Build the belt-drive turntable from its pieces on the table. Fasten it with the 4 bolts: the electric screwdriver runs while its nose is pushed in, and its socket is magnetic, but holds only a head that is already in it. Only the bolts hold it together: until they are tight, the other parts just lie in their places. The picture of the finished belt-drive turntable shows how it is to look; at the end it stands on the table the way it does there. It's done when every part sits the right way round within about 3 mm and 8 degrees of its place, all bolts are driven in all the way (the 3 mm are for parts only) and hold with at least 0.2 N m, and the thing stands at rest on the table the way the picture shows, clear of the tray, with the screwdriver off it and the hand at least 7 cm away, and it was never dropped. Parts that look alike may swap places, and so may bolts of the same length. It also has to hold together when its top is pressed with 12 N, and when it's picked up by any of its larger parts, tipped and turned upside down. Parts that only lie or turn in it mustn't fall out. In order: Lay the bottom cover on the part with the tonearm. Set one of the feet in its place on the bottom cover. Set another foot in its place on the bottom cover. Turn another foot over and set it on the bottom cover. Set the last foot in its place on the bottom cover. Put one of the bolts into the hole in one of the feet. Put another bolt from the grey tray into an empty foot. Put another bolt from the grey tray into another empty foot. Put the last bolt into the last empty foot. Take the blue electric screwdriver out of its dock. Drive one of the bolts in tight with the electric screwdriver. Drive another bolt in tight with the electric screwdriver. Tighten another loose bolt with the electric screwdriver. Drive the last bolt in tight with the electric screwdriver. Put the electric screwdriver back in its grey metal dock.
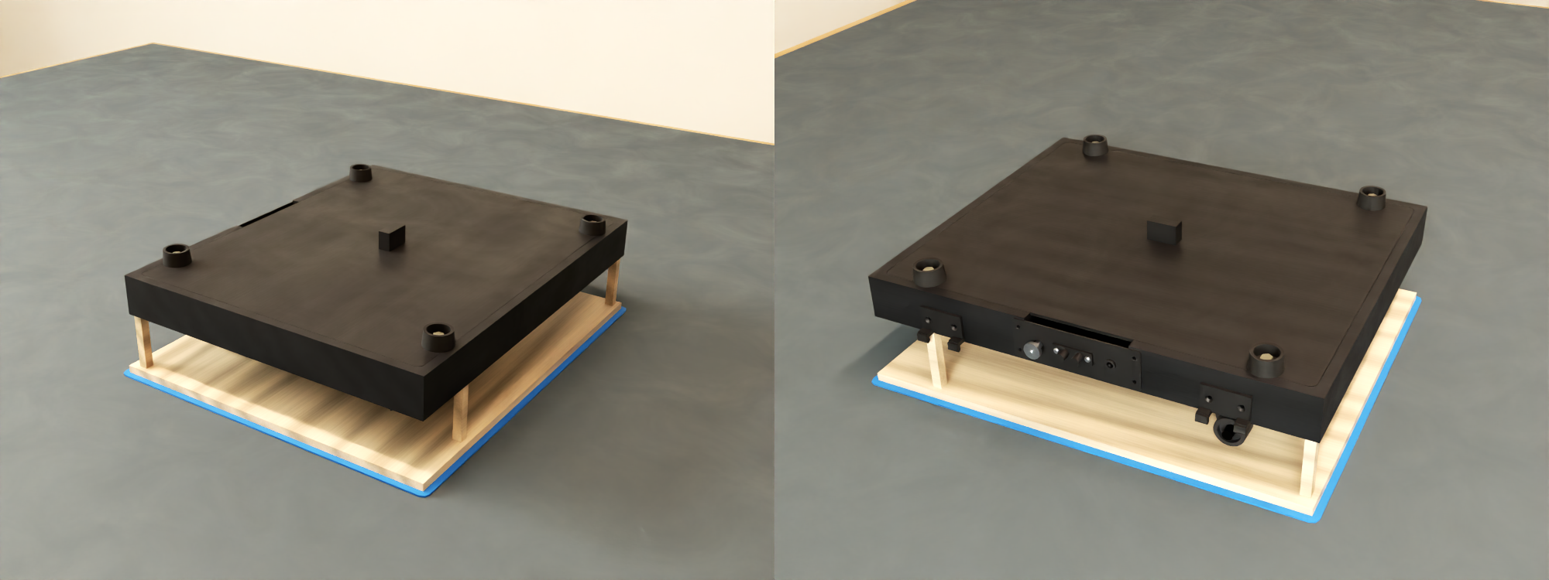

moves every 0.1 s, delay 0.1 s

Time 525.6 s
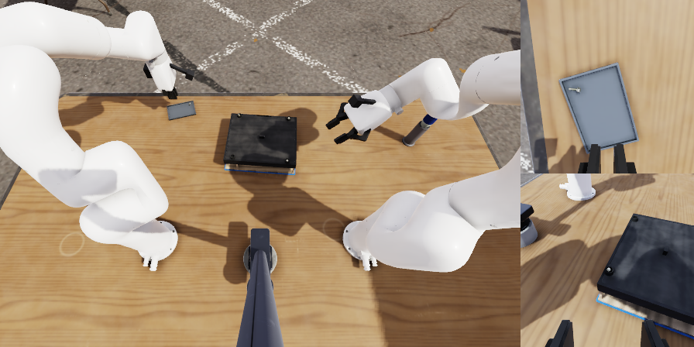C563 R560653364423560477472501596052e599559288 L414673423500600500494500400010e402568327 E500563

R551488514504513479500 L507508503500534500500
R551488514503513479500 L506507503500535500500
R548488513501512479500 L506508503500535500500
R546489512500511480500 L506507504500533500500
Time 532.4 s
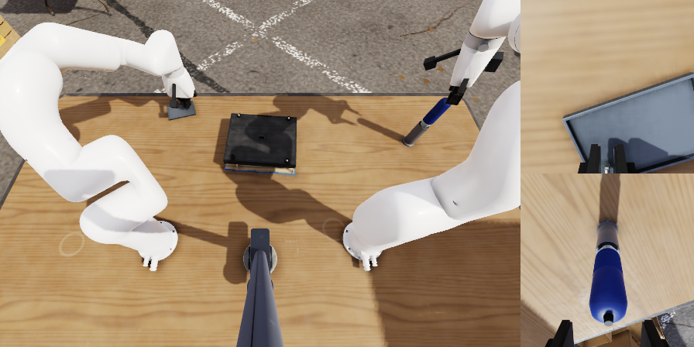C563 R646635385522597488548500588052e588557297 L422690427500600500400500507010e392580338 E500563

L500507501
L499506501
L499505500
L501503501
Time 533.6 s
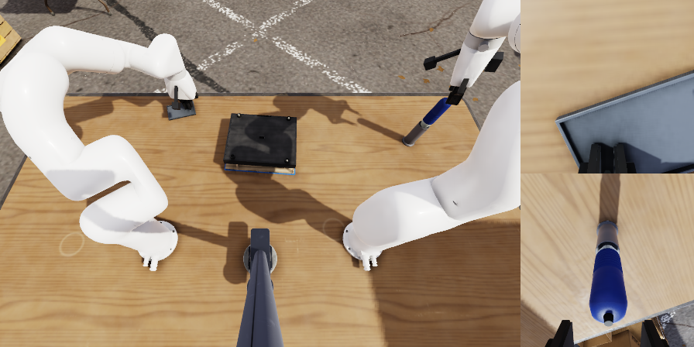C563 R646635385522597488548500588052e588557297 L422694429500600500400500507010e392583340 E500563

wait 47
L500501499
L500500499
hold
hold
hold
L500502499
hold
hold
hold
hold
hold
hold
hold
hold
hold
hold
hold
L500500499
hold
L499501499
L499502500
L499503500
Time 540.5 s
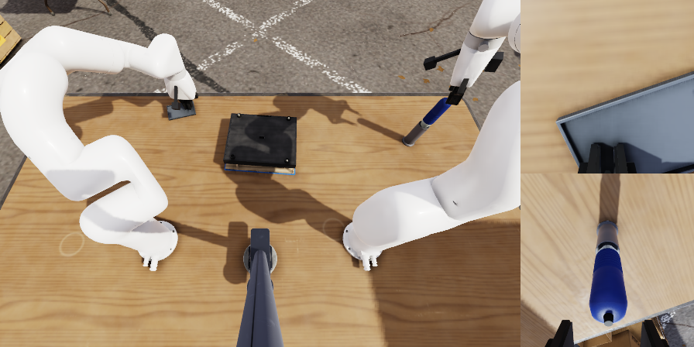C563 R646635385522597488548500588052e588557297 L422693429500600500400500507010e392583340 E500563

hold
hold
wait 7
L499502500500499500490
hold
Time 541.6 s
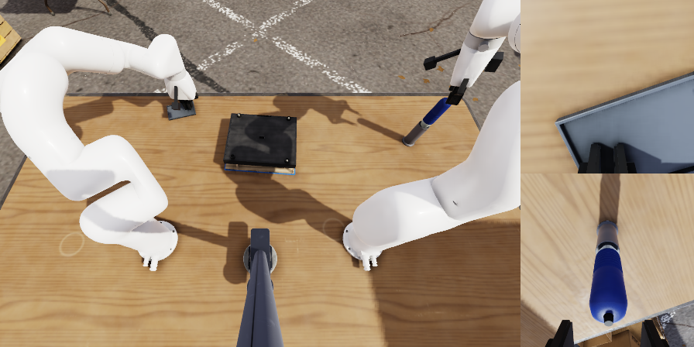C563 R646635385522597488548500588052e588557297 L422694429500600500400500507010e392583340 E500563

hold
hold
hold
hold
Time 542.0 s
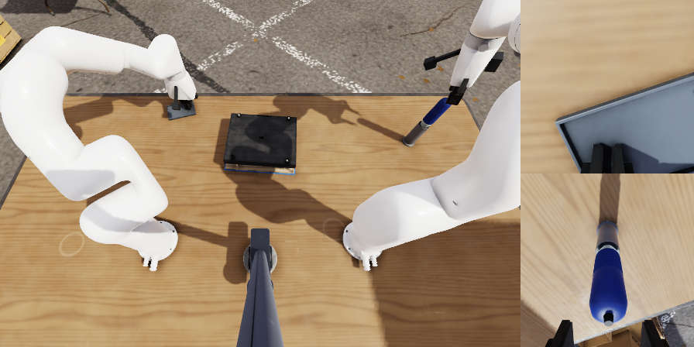C563 R646635385522597488548500588052e588557297 L422694429500600500400500506006e392583340 E500563

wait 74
L500500499
L500496498499500500500
L502491497498499500500
L506483493496496500500
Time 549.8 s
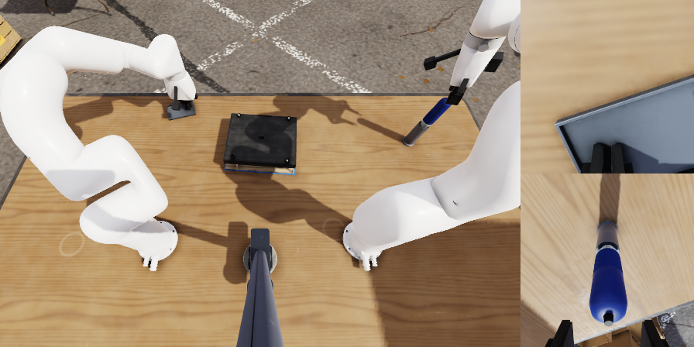C563 R646635385522597488548500588052e588557297 L422694428500600499400500506006e392583340 E500563

L512479485491493500500
L518478475486489500500
L524479467481486499500
L527479463479483497500
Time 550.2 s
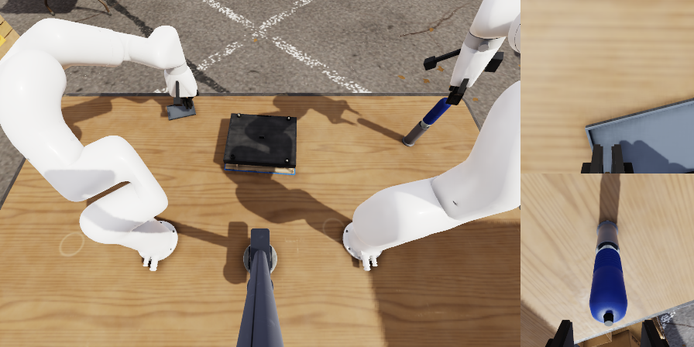C563 R646635385522597488548500588052e588557297 L427686421501599487400501496006e394580338 E500563

L527481461477482496500
L527481460477482494500
L529481459477482493500
L528481460478482491500
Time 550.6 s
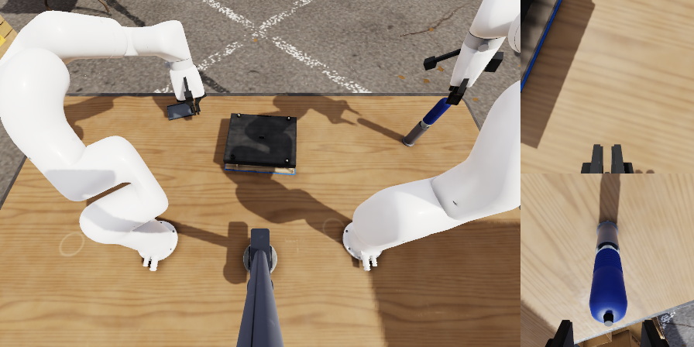C563 R646635385522597488548500588052e588557297 L439677405513591460404501470006e396579338 E500563

L530481461479482490500
R500500500 L529480460479481488500
L528480460480481486500
L528484459481481484500e482495483
